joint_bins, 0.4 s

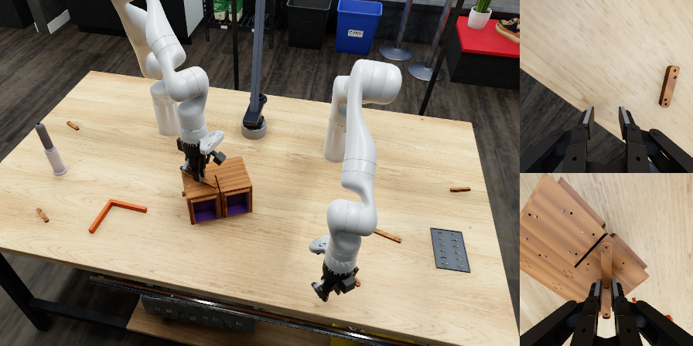R joints 18 31 -26 95 15 58 24, 436 -64 175, 0 0 -100, 95 -30 0, 13. L joints -7 54 -6 69 6 57 139, 663 369 53, 0 0 -100, -67 75 0, 36. Camera 1250 296 1046, -69 -15 -70, -22 98 1

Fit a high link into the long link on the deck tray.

128 129 128 130 129 125 127 1 126 126 128 133 128 125 129 108
